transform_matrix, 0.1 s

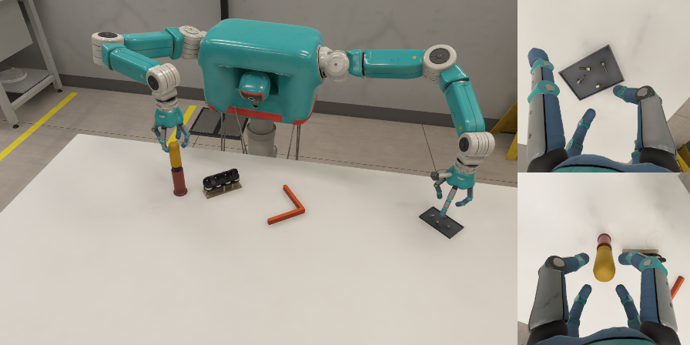R 458 -164 971, 0 -1 -100, 1 100 -1, 58, tips 0 -36 124, 36 0 123, 0 36 123, -36 0 123. L 317 703 840, 0 0 -100, -34 -94 0, 40, tips 0 27 123, 90 0 114, 0 -27 123, -90 0 114. Base. Camera 1302 339 1649, -74 -20 -64, -27 96 2
right matrix: -1.000 0.006 0.002 0.458 0.006 1.000 -0.006 -0.164 -0.002 -0.006 -1.000 0.971; gripper: 0.058; thumb: 0.000 -0.036 0.124; index: 0.036 0.000 0.123; middle: 0.000 0.036 0.123; ring: -0.036 0.000 0.123
left matrix: 0.940 -0.342 0.002 0.317 -0.342 -0.940 0.002 0.703 0.001 -0.002 -1.000 0.840; gripper: 0.040; thumb: 0.000 0.027 0.123; index: 0.090 0.000 0.114; middle: 0.000 -0.027 0.123; ring: -0.090 0.000 0.114
base: 0.000 0.000 0.000

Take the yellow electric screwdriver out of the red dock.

right matrix: -1.000 0.005 0.001 0.458 0.005 1.000 -0.005 -0.164 -0.001 -0.005 -1.000 0.940; gripper: 0.060; thumb: 0.000 -0.037 0.124; index: 0.037 0.000 0.123; ring: -0.037 0.000 0.123
left matrix: 0.940 -0.342 0.001 0.318 -0.342 -0.940 0.001 0.703 0.001 -0.002 -1.000 0.840; index: 0.094 0.000 0.110; ring: -0.093 0.000 0.111
